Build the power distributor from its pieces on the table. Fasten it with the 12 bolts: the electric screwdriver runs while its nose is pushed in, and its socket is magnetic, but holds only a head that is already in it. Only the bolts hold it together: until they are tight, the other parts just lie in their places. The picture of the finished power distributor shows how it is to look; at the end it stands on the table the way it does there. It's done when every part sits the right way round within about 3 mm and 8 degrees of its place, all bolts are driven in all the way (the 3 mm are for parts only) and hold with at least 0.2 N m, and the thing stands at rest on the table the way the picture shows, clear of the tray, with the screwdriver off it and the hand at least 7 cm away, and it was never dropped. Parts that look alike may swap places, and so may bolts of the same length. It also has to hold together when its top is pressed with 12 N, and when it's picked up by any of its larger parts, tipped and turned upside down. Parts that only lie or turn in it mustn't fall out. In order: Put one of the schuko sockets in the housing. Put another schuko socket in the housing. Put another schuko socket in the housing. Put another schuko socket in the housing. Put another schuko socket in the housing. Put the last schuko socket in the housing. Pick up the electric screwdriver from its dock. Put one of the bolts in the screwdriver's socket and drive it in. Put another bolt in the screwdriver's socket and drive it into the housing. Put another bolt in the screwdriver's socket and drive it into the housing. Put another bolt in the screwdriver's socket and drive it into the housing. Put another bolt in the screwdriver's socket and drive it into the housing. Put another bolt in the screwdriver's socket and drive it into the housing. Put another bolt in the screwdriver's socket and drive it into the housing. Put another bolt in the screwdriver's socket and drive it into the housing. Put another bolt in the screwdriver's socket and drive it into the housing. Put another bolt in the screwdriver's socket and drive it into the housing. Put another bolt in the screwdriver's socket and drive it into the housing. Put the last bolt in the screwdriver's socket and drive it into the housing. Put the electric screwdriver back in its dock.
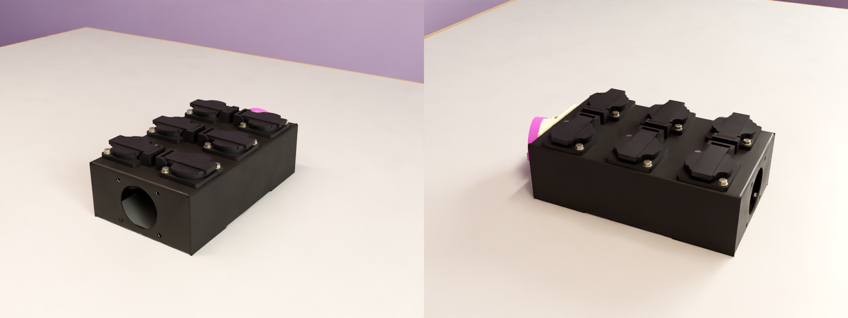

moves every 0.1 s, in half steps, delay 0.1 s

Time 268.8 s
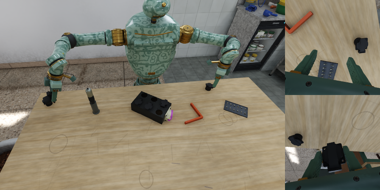C546 R381647389462590479552502415049e388606472 L624658427497600500550502586071e658618489

R567428517513492484500
R577436521516492481500
R587442524517490478500
R598448524519488477500
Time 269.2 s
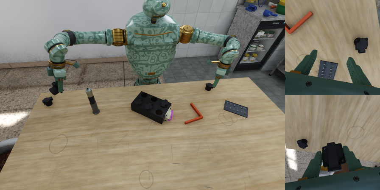C546 R397633394476596487558503418049e391600469 L624658427497600500550502586071e658618489

R605456527520488475500
R609466530521488472500
R609474530521488472500
R611480529521486472500e519474473
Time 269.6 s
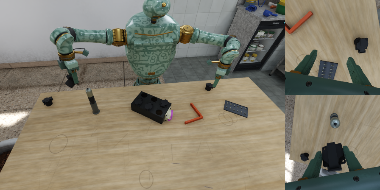C546 R419626400494600500566504425049e394594463 L624658427497600500550502586071e658618489

R613486531523486472500
R616490532522488470500
R614496532522488470500
R613496531522486470500
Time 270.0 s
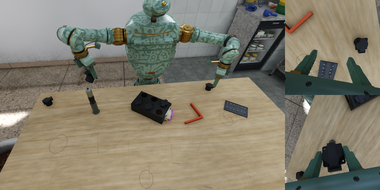C546 R446623407516597518574501433049e399591457 L624658427497600500550502586071e658618489

R613496531521486472500
R614496532521486472500
R613498535522488470500
R610506534522488470500
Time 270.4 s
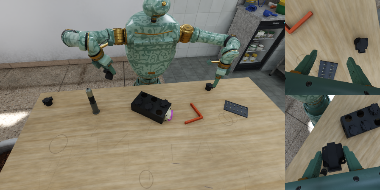C546 R467623413530590533579496439049e404594448 L624658427497600500550502586071e658618489

R609514532521488470500
R604524530521488472500
R600536529519490473500
R588546526518490476500
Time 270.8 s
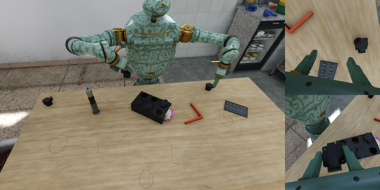C546 R489627420542577549583489446049e411602439 L624658427497600500550502586071e658618489

R573552523515492479500
R559558518511494485500
R547564516510496487500
R537570511509496490500
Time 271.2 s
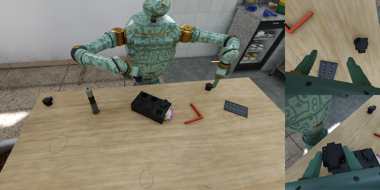C546 R502639424547567558585484449049e416612434 L624658427497600500550502586071e658618489

R528572511505498491500e511538489
R521574509504498494500
R516576507
R510576503501500497500
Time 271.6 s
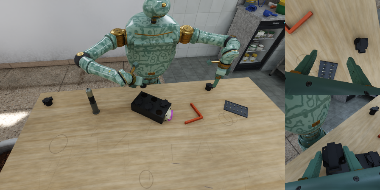C546 R507655425549562561585482450049e418620432 L624657427497600500550502587071e658618489

R505576502
R503566501499500498500
R502548499
R500528500
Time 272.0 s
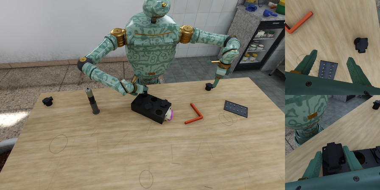C546 R508669425550561561585481450049e419627433 L624658427497600500550502586071e658618489

hold
hold
hold
hold
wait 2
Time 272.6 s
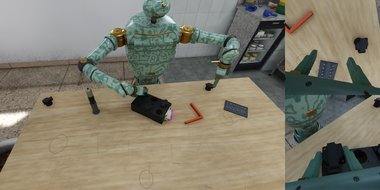C546 R507670425550562561585481450049e420627433 L624658427497600500550502586071e658618489

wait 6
R501500502
R503504501
R503506501
R501508502
R500508500
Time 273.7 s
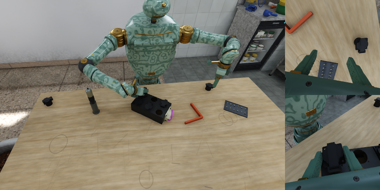C546 R508672426550562561585481450049e420628432 L624658427497600500550502586071e658618489

R500506500
R500504500
R501504502
R499504503
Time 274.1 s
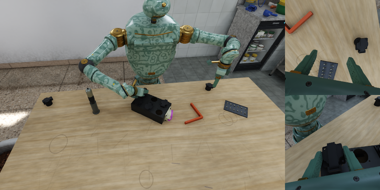C546 R508673426550561561585481450049e420628432 L624657427497600500550502586071e658618489

R498504501
hold
R501504502
hold
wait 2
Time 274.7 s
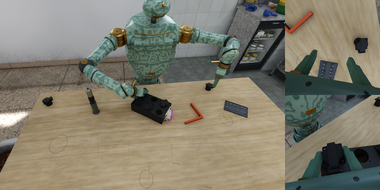C546 R508673426550561561585481450049e420629433 L624658427497600500550502586071e658618489

R501504502501500504500
R501504502502500506500
R501500502502500506500
R500500500505500507500
R502502499506500509500
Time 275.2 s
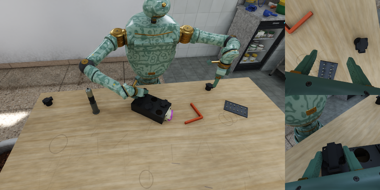C546 R508673426548562562585485450049e421628432 L624658427497600500550502586071e658618489

R502502499506500510500
R504502499507502512500
R504500499507500512500
R504502499506500510500
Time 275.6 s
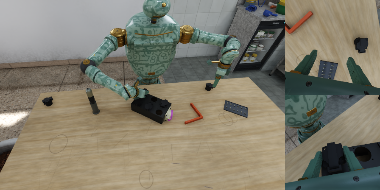C546 R509674425543562566586494449049e425627429 L624658427497600500550502586071e658618489

R504502499504500509500
R502500499502500506500
hold
hold
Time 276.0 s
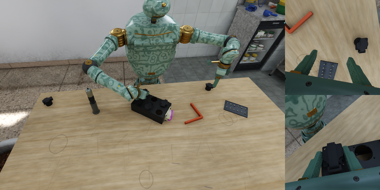C546 R509675425539562567586501449049e427627428 L624658427497600500550502586071e658618489

hold
R501500502e500544511
hold
R500502500
R501504502
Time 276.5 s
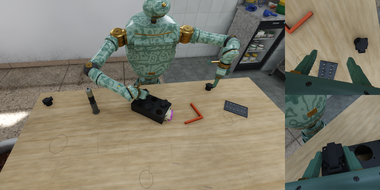C546 R509675425540562567586500449049e427633429 L624658427497600500550502586071e658618489

R501508502
R500510500
R500510500
R500510500
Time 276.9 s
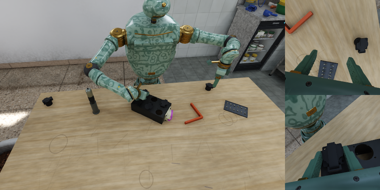C546 R509677425540562567586500449049e427633430 L624658427497600500550502586071e658618489

R500510500
R500508500
R501508502
R501508502
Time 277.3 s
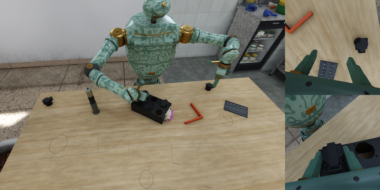C546 R509679425540562568586500449049e428634430 L624658427497600500550502586071e658618489

R500508500
R500508500
R500510500
R500510500
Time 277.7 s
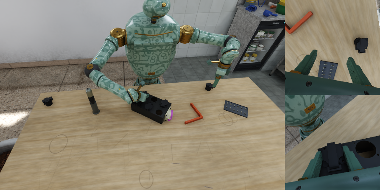C546 R509681425540562568586500449049e428635430 L624658427497600500550502586071e658618489

R500512500
hold
R500510500
hold
hold
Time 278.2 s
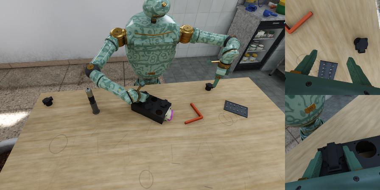C546 R509681425540562568586500449049e428635430 L624658427497600500550502586071e658618489

hold
hold
R501508502
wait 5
Re500516506
R500508500498500501515
R500506500498500501509
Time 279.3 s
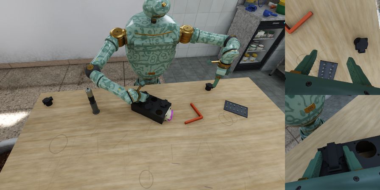C546 R509680425540562568586500449059e428637430 L624657427497600500550502586071e658618489

R499504503
hold
hold
hold
hold
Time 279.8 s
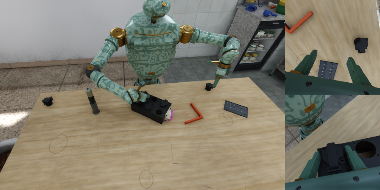C546 R509681425539562568586500449058e428637430 L624658427497600500550502586071e658618489

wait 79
R497492499
R494474496
R488450492
R481430486497500503500
R465428477488500507500
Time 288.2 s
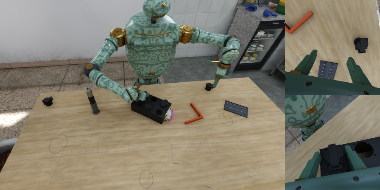C546 R507673423539563567586500449058e426632430 L624658427497600500550502586071e658618489

R444436468477500513500
R428444466472500517500
R419448463469500521500
R416450462468500521500
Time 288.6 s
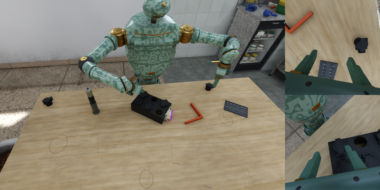C546 R495660416533577555586500449058e418619432 L624658427497600500550502586071e658618489

R416450462466500522500
R416448460466498522500
R414450461468498521500
R414450461468500521500
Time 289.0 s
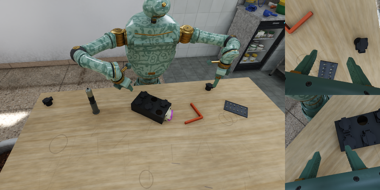C546 R477650408520592534586500449058e411606438 L624658427497600500550502586071e658618489

R414448461466500522500
R418448461468500521500
R423450464469500521500
R438458469476498516500
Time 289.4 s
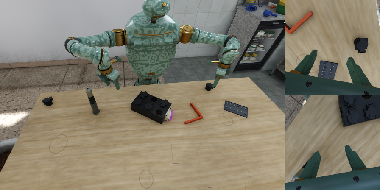C546 R460639399506599511585500448058e405598445 L624658427497600500550502586071e658618489

R457470478483498511500
R476484488490500508500
R490494495495500504500
hold
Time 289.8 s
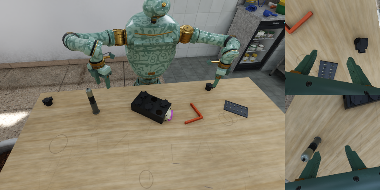C546 R452634395499600500586501449058e404596448 L624658427497600500550502586071e658618489

hold
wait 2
B500499500
B500492500
B500479500
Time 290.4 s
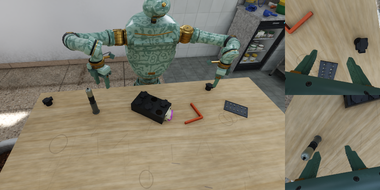C546 R451634395499600500586501449058e403596448 L623658427497600500550502586071e657618489

B501466500
B501456500
B501449500
B501445500
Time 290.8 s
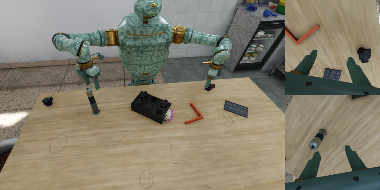C546 R433634393499600500586501449058e385596445 L605658425497600500550502586071e639618487

B501446500
B501450500
B501458500
B501469501
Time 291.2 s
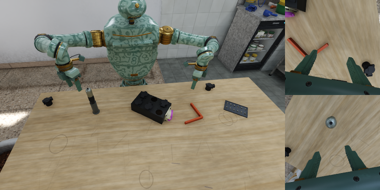C546 R410634390499600500586501449058e365596443 L583657422497600500550502586071e619618484

B500482500
hold
hold
hold
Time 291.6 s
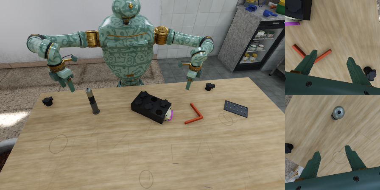C546 R408634389499600500586501449058e360596442 L580658422497600500550502586071e614618483

hold
hold
hold
hold
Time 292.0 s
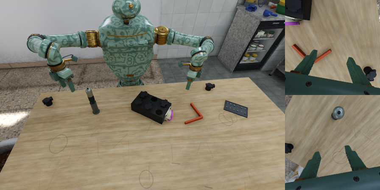C546 R408634389499600500586501449058e360596442 L580658422497600500550502586071e614618483

hold
hold
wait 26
R495502504500508500500 L512502508500498500500
R486508508500520500500 L526506518500496500500
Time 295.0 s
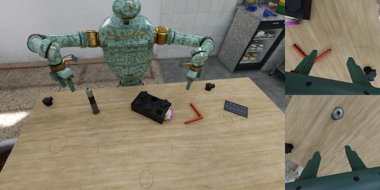C546 R407634389499600500585501447058e360596443 L581658422497600500550502587071e614618484

R475514514500536500500 L546514529500492500500
R465520516500550500500 L566520541500488500500
R456524519500564500500 L577522549500484500500
R451528522500572500500 L581524554500484500500
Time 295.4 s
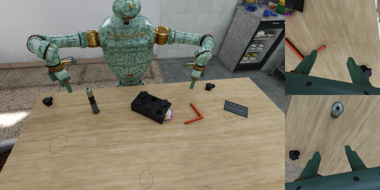C546 R402638392499600500566501425058e355600448 L592661429497600500544502590071e617615498

R448530525500576500500 L584524555500484500500
R446532526500578500507 L584524555500484500500
R446532526500578500500 L586524554500484500500
R447532523500578500500 L585524552499484498500
